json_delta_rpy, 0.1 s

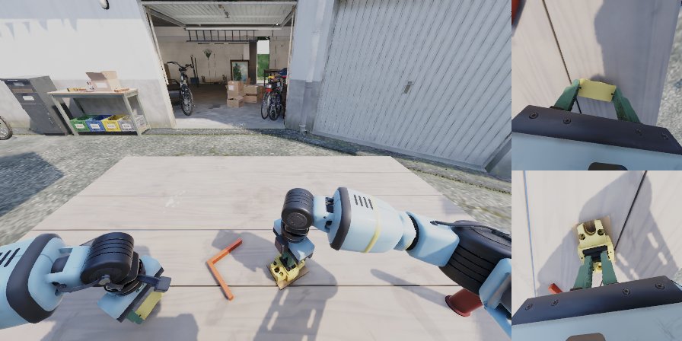R 478 -95 69, 0 1 -100, -88 -47 0, 16. L 379 273 39, -1 -1 -100, -92 39 0, 60. Base. Camera 205 0 564, 83 0 -56, 0 -100 0

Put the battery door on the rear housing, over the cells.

{"right": {"position": {"x": -3.7, "y": 3.2, "z": 11.8}, "rotation": {"roll": 3.7, "pitch": 2.0, "yaw": -2.2}, "grip": 0.18}, "left": {"position": {"x": 2.5, "y": -10.5, "z": 13.2}, "rotation": {"roll": -3.9, "pitch": 1.5, "yaw": 4.5}, "grip": 0.49}}
